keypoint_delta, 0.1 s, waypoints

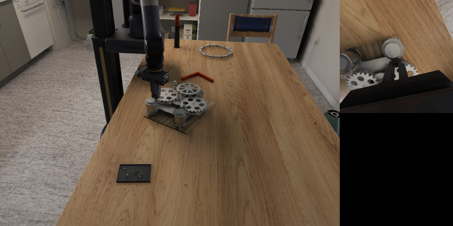R -60 585 973, 0 100 1, -86 -1 51, 13. Base. Camera 1439, 0 57 82, 100 -1 0

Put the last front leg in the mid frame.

R501501503487500505509500492 B500500500
